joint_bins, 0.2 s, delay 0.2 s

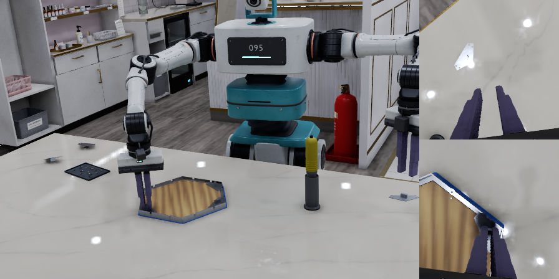R joints 87 20 -112 48 -76 71 2, 611 -220 25, 0 0 -100, 41 -91 0, 7. L joints 109 77 -115 90 94 -84 -24, 430 502 128, 0 0 -100, 58 81 0, 26. Torso joints 331. Base. Camera 1833 517 721, -87 -37 -34, -36 93 -7

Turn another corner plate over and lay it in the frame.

129 128 128 129 128 129 128 43 128 128 128 128 128 128 128 51 128 128 128 128
